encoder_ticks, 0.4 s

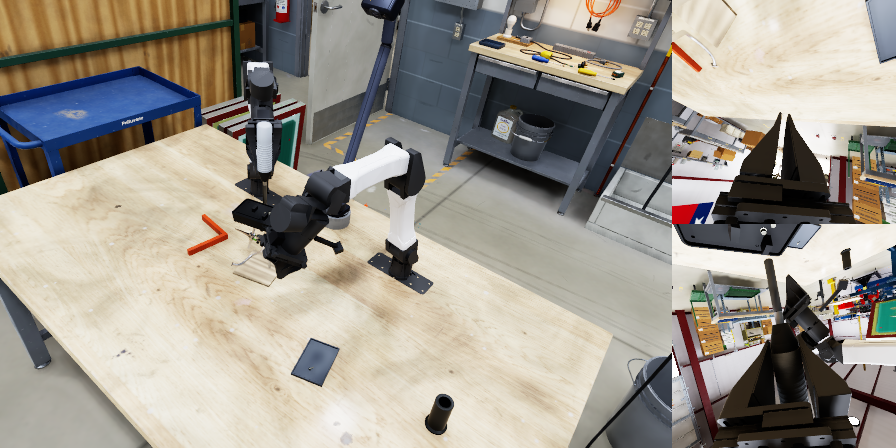R joints 49 -10 88 37 90 0, 328 5 331, 59 68 -42, -75 66 0, 36. L joints 10 14 79 60 69 -18, 449 186 182, 37 -42 -83, 57 80 -15, 8. Camera 1019 725 921, -65 -46 -60, -63 77 9
2601,1940,3045,2469,3068,2046,36,2158,2202,2943,2731,2836,1843,8

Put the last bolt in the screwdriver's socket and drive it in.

2601,1940,3045,2469,3068,2046,26,2093,2405,2767,2848,2936,1864,12
